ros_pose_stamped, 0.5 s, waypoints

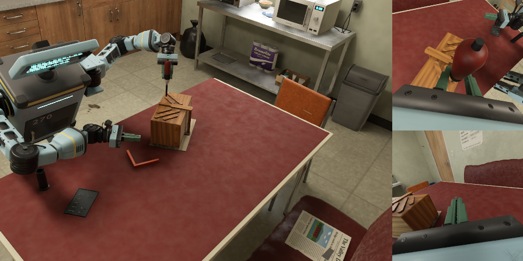R 512 193 209, 68 73 -9, 73 -68 0, 2. L 289 583 308, 52 -49 -70, -68 -73 0, 33. Base. Camera 1482 -586 1174, -51 63 -59, 73 68 8
right_pose: {position: {x: 0.5120, y: 0.1933, z: 0.2092}, orientation: {x: -0.678, y: -0.295, z: -0.617, w: 0.268}}
right_gripper: {position: 0.0018}
left_pose: {position: {x: 0.2888, y: 0.5828, z: 0.3083}, orientation: {x: 0.858, y: -0.337, z: 0.360, w: 0.144}}
left_gripper: {position: 0.0326}
base: {forward: 0.0000, left: 0.0000, turn_left: 0.000}

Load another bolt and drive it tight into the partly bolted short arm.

right_pose: {position: {x: 0.5122, y: 0.1937, z: 0.2091}, orientation: {x: -0.679, y: -0.295, z: -0.617, w: 0.268}}
right_gripper: {position: 0.0000}
left_pose: {position: {x: 0.2901, y: 0.5836, z: 0.3091}, orientation: {x: 0.859, y: -0.337, z: 0.359, w: 0.143}}
left_gripper: {position: 0.0226}
